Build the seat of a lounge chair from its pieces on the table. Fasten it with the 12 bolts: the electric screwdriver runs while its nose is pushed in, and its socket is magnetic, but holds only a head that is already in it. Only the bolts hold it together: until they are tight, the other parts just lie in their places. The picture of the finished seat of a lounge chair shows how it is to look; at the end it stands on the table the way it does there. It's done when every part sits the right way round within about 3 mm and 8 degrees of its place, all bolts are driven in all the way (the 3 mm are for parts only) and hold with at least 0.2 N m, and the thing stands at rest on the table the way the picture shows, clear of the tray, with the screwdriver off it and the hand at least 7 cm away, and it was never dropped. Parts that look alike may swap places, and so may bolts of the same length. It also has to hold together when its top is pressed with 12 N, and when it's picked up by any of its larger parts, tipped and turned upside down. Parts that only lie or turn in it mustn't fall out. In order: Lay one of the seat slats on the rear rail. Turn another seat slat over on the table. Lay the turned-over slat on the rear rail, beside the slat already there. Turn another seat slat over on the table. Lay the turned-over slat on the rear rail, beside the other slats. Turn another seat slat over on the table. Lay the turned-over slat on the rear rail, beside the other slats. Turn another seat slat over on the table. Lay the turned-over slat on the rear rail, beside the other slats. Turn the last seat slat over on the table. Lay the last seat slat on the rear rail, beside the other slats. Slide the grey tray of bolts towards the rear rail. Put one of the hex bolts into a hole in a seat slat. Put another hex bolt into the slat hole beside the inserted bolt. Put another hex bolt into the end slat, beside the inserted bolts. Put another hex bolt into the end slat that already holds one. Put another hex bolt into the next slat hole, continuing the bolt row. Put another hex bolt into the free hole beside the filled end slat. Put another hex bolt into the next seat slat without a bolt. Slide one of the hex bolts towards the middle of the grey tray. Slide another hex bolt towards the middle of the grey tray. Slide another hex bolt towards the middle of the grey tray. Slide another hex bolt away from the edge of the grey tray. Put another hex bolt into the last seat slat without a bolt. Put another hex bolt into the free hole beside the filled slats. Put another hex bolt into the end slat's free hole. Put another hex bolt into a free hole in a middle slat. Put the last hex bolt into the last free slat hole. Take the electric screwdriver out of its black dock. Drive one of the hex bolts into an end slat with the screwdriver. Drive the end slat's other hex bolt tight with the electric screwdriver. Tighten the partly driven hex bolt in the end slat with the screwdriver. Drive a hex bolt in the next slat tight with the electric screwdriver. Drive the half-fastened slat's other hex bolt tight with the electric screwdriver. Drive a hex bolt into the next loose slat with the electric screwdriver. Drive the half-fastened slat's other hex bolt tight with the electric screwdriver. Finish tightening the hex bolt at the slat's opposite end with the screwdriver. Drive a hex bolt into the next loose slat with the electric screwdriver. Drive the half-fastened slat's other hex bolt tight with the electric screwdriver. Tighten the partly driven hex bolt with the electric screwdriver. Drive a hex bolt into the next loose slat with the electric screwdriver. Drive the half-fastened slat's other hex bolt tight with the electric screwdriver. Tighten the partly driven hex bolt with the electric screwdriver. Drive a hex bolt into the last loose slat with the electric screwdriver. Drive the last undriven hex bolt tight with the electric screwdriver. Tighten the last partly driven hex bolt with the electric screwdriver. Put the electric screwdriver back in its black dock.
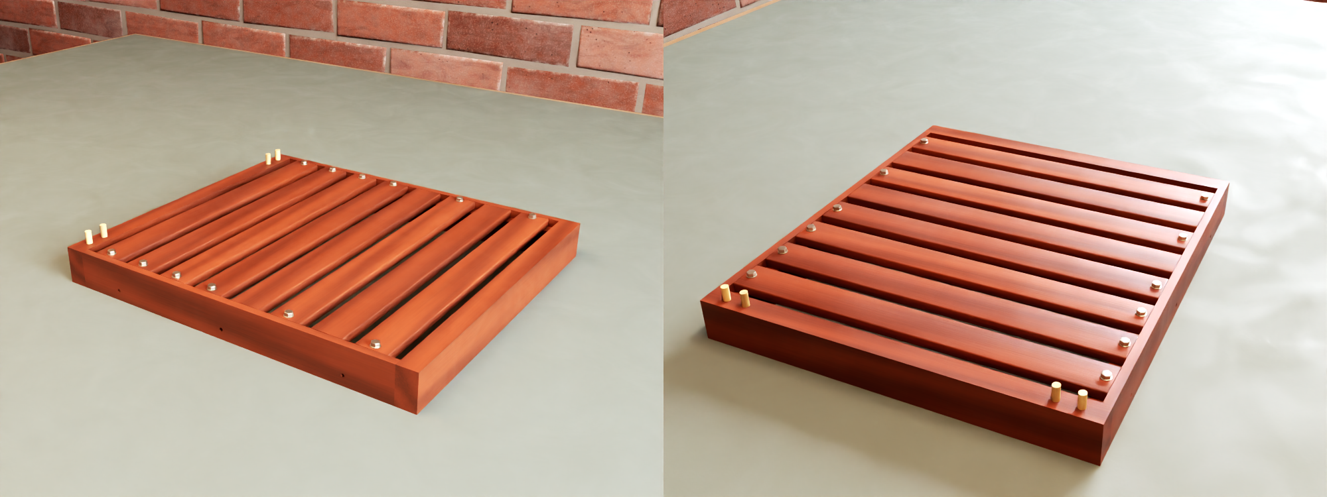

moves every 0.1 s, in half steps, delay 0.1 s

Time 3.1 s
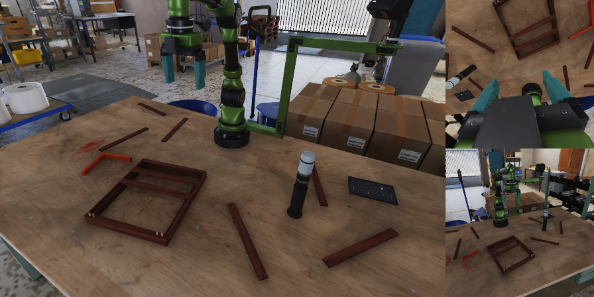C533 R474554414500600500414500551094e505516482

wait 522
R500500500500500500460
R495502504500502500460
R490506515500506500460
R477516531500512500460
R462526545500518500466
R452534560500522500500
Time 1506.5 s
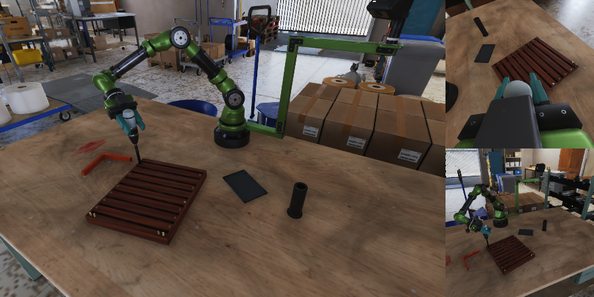C533 R427599430558557441428500430041e461534487

hold
hold
R500506500
hold
hold
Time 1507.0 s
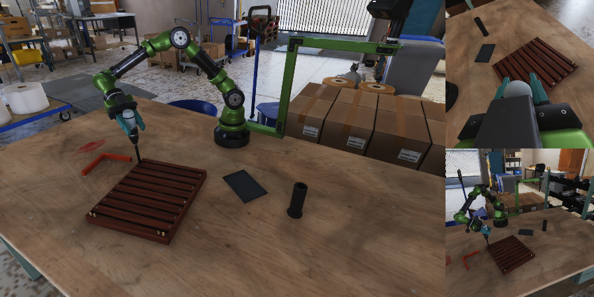C533 R427599430558557441429500430041e461534487

hold
hold
hold
hold
hold
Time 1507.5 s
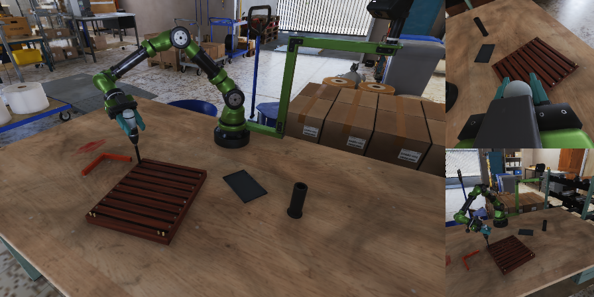C533 R427599430558557441428500430041e461534487

hold
hold
R501504498
R501502498500500500500
R504498497501500503500
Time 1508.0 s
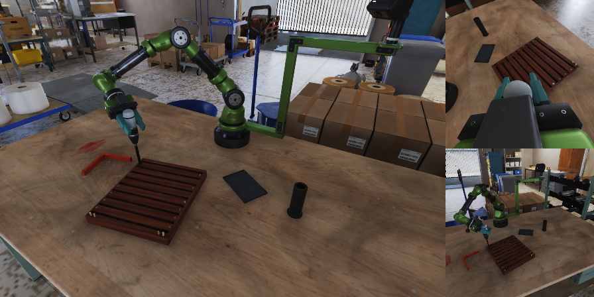C533 R427599430557557441428500430041e461534487

R506498497502500505500
R514502494505500512500
R525506491508500520500
R536510488511500526500
R542512486514500530500
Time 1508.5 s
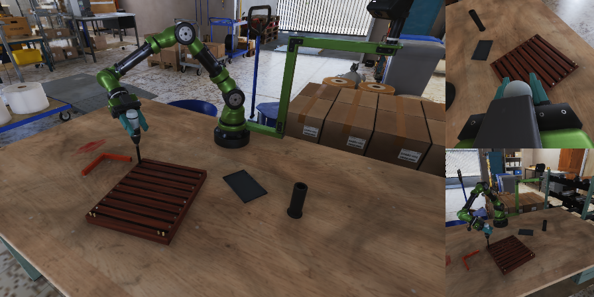C533 R431599428552564443428496430041e467529486

R541514488512500529500
R536514488513500527500
R526508489508500523500
R514500494506500514500
R514490496
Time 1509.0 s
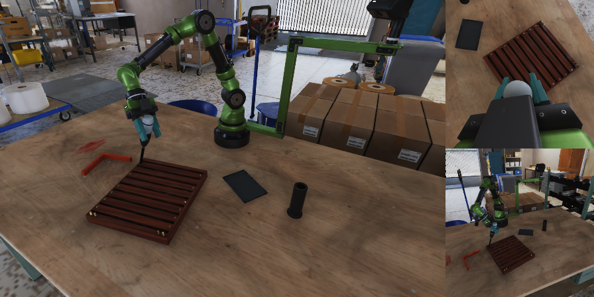C533 R441604424532581451431485430041e483521485

R520482492499498497500
R539480487496498491500
R560482482494500486500
R576486477492500480500
R583488472491500479500
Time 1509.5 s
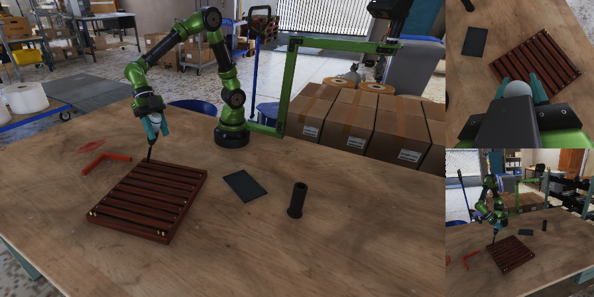C533 R450600421536579450430487430041e489518486

R588486472491500479500
R593484475493500478500
R590486480493500478500
R585486482492500480500
R568486484493500483500
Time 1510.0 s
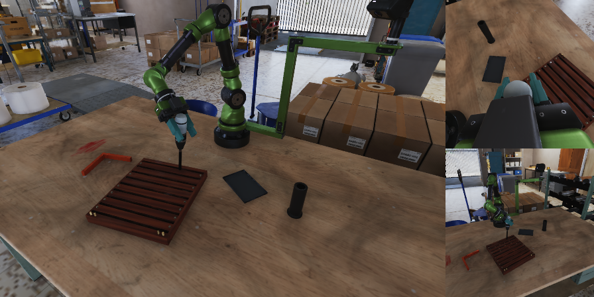C533 R475597414551565444428496430041e497516487

R549488490495500488500
R526492494
R508494498
hold
hold
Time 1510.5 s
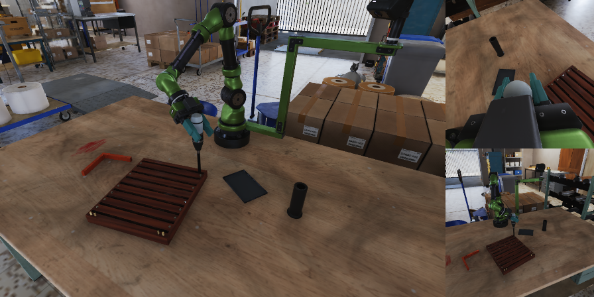C533 R487594411556558441428500431041e501515488

hold
hold
R500500500
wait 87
R500502500
R501506498
R503508499
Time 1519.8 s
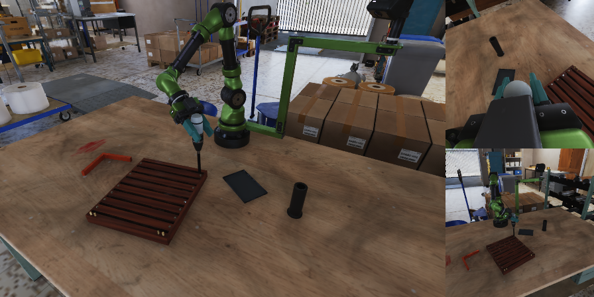C533 R487595411556558441428500431041e501515488

R503508499
R503506499500500500500
R503504499
hold
hold
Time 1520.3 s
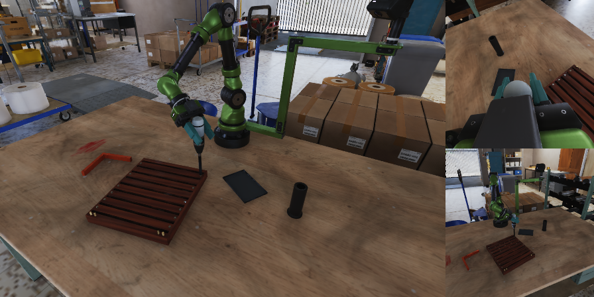C533 R488597411556558441428500431041e500516487

hold
hold
R499500497
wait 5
R499500502
hold
R500500500
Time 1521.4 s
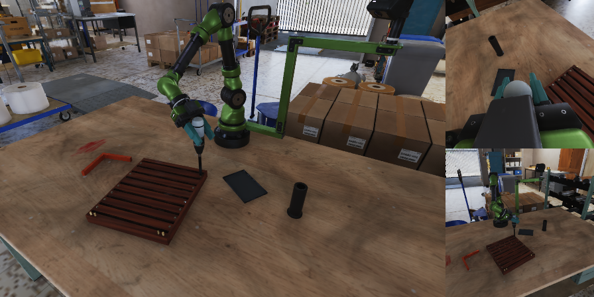C533 R488597411556558441428500431041e499516487

hold
R502502501
hold
R499502502
hold
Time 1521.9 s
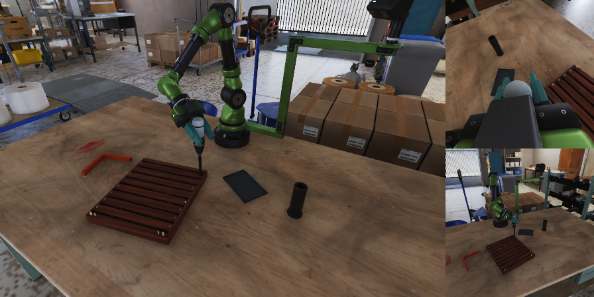C533 R488597411556558441428500431041e499516487

hold
hold
hold
hold
hold
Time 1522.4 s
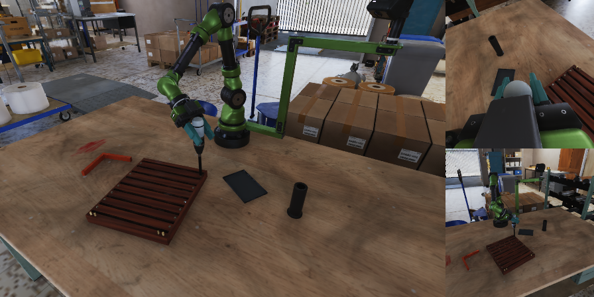C533 R488597411556558441428500431041e499516487

hold
hold
hold
hold
hold
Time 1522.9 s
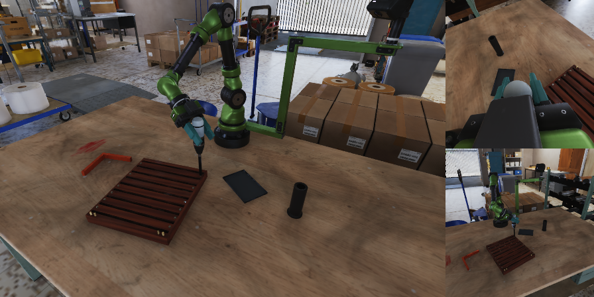C533 R488597411556558441428500431041e499516487

hold
hold
hold
hold
hold
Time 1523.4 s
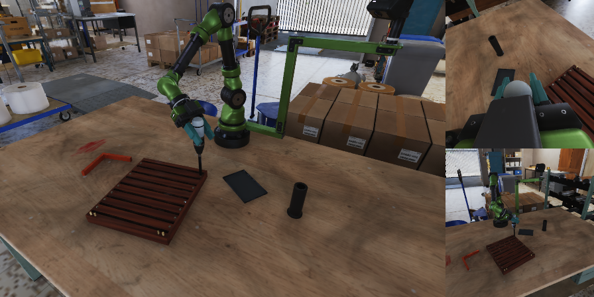C533 R488597411556558441428500431041e499516487

hold
R502500501
hold
R500498500
hold
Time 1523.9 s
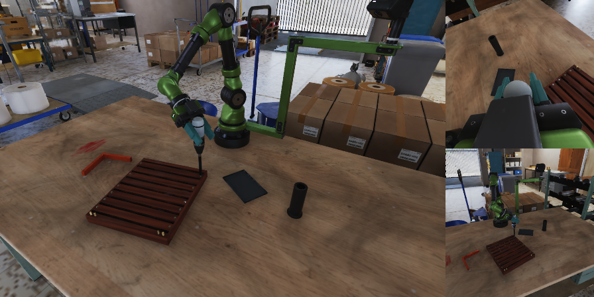C533 R488597411556558441428500431041e499516487

R500496500
hold
R499498502
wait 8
R498500499
hold
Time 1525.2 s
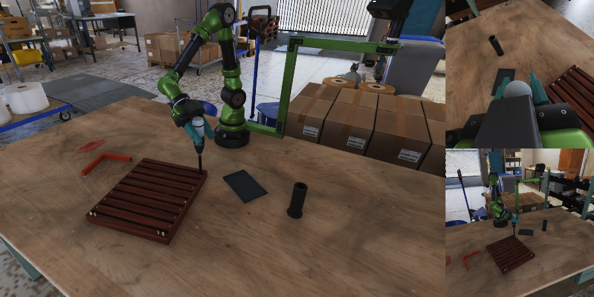C533 R488597411556558441428500431041e500516487

R499500502
hold
R501500503
hold
hold
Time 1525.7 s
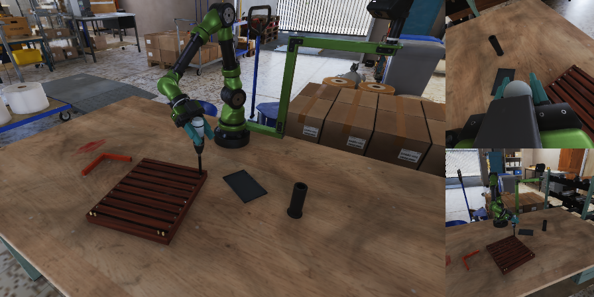C533 R488597411556558441428499431041e499516487

R500502500
hold
hold
hold
R500498500501500498500
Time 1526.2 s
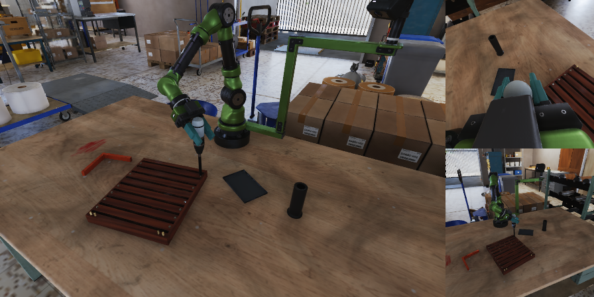C533 R488598411556558441428499431041e499516487

hold
hold
hold
hold
hold
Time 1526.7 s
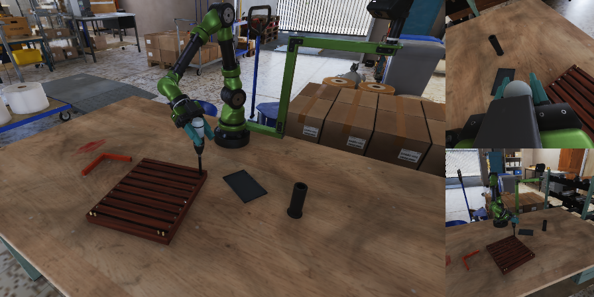C533 R488598411556558441428500431041e499516487

hold
hold
hold
hold
hold
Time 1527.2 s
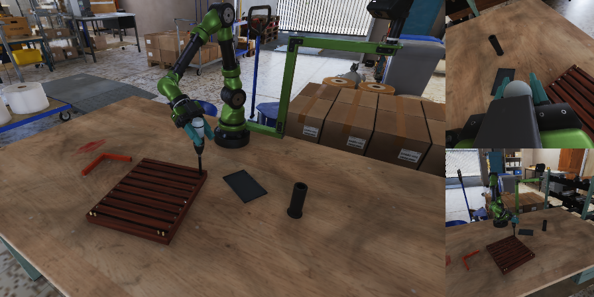C533 R488598411556558441428500431041e499516487

hold
R500500500
R500504500
R502510501
R502514501
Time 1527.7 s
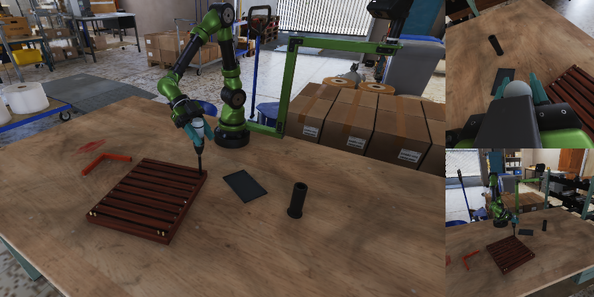C533 R487598411556558441428500431041e499516487

R502514501
R502512501
hold
R502510501
hold
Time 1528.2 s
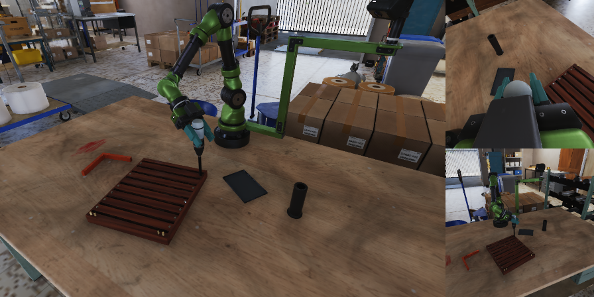C533 R487599411556558441428500431041e498516486

hold
hold
hold
hold
R502510501
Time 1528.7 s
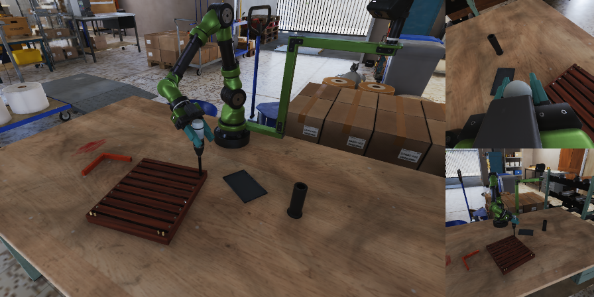C533 R487599411556558441428500431041e498516486

hold
hold
hold
R502510501
hold
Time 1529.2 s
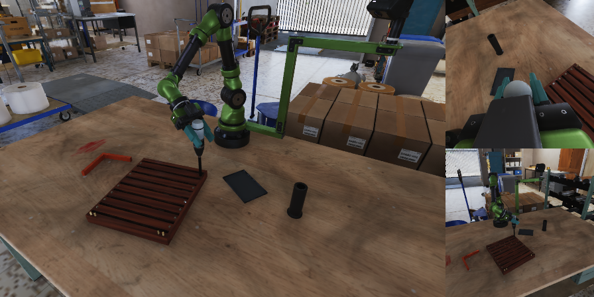C533 R487599411556558441428500431041e498516486

hold
R504510502
hold
hold
R502510501
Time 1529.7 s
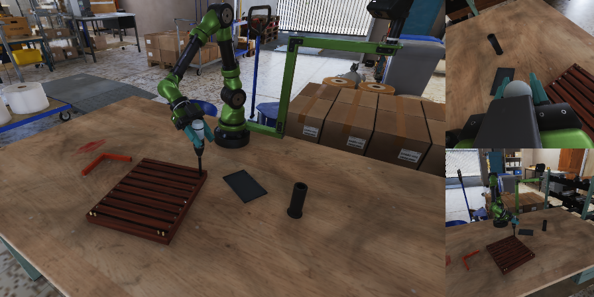C533 R487600411556558441428500431041e498516486

hold
hold
hold
hold
hold
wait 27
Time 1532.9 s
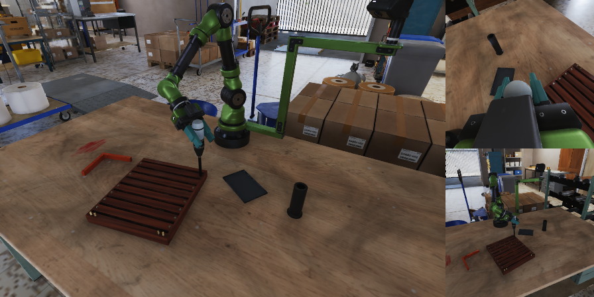C533 R487600411556558441428500431041e498516486

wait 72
R502506501
R501504503
R499500502
R496498503499500497500
R486498504498500490500
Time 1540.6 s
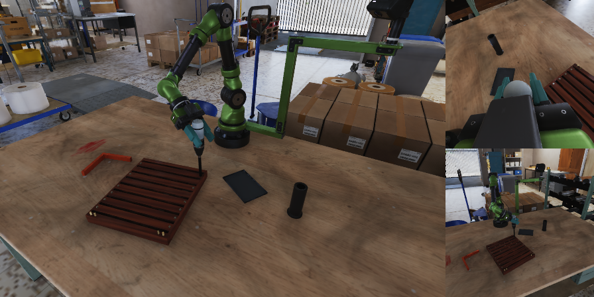C533 R487599411557558441428500431041e498516486

R476500507496500482500e463510480
R464500508495500475500
R459500510494500472500
R456500510492500468500
R457500509494500469500
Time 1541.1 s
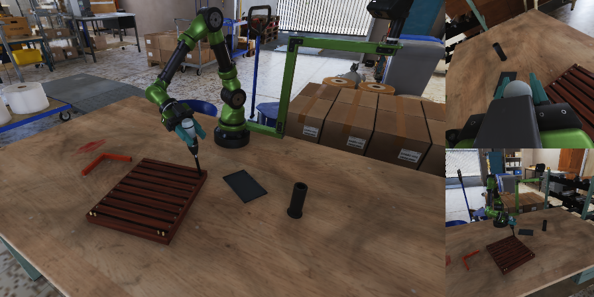C533 R480598413566544439429510430041e487520482

R464502508495500475500
R474498506496502482500
R486488504
R498476499502500501500
R509464491504500509500
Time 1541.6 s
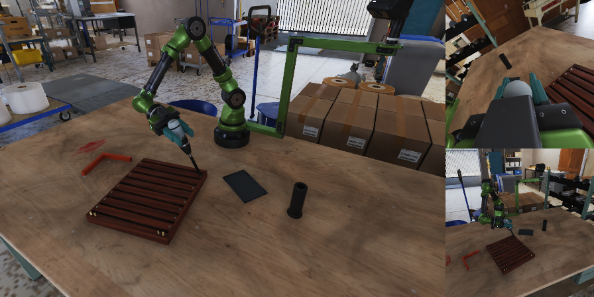C533 R472597415573527437432521430041e475525481

R524454476509500514500
R539454457512500516500
R551456443516500517500
R561458437518502517500
R568462437517504516500
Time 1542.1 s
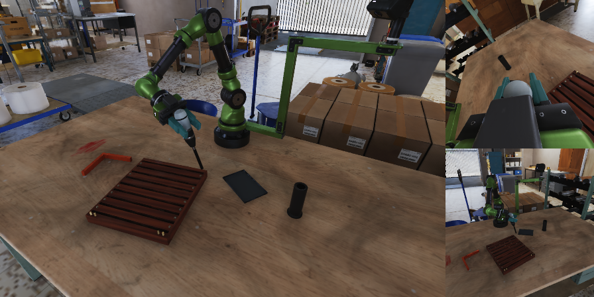C533 R480586406569542441430519431041e490519482

R574470442514504516500
R577474446512506516500
R579474449509508514500
R580472452504508514500
R582476457502508513500
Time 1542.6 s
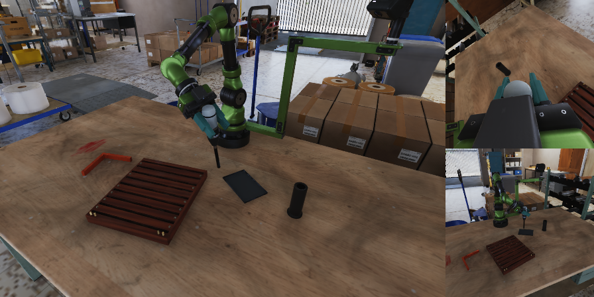C533 R501578390559559445424517437041e503516484

R585480459501508512500
R588484463499508511500
R590488467498508508500
R593488470496510507500
R597490475492510507500
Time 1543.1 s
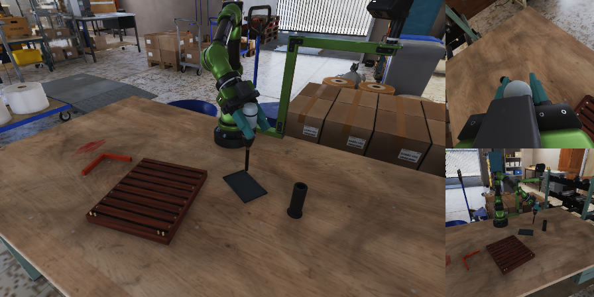C533 R525573379548565441418509443041e510515487

R601492481491508504500
R602496487490508502500
R596498490488506501500
R580500495490504502500
R556500498493504501500
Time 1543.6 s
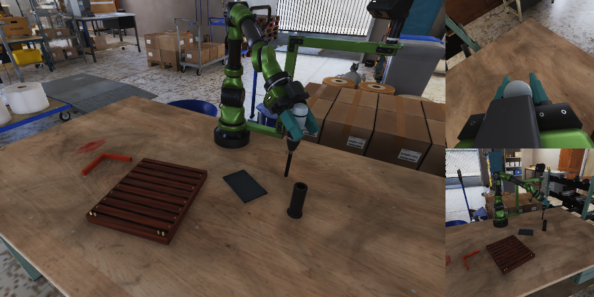C533 R553571374541560431414502450041e512515486

R533498497
R513498498498500499500
hold
R499500502
hold
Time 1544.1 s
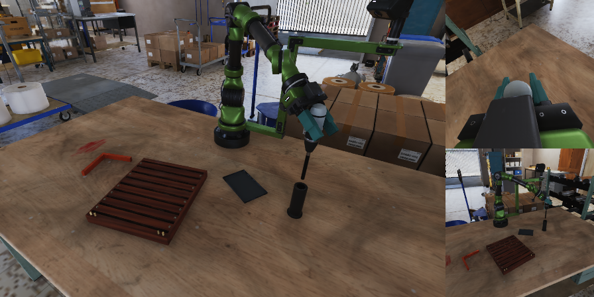C533 R562571373540557429413500451041e513515484

hold
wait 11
R500500500
R500506500
R501516498
R501528498
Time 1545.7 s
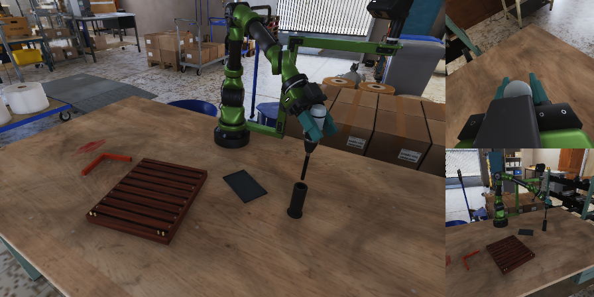C533 R562572373540557429413500451041e513515484

R502540501
R499548502
R499554502
R499558502
R499560502
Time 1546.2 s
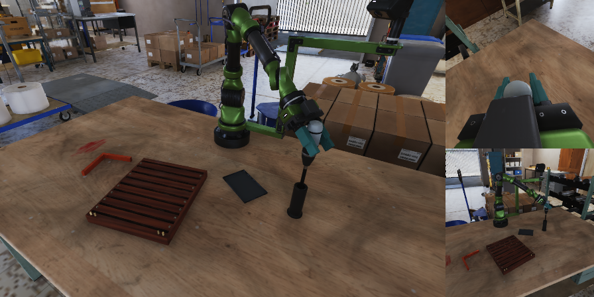C533 R562584373540557428413500451041e510516478

R499556502
R500548500
R498534499
R499524502502500501500
R501518503
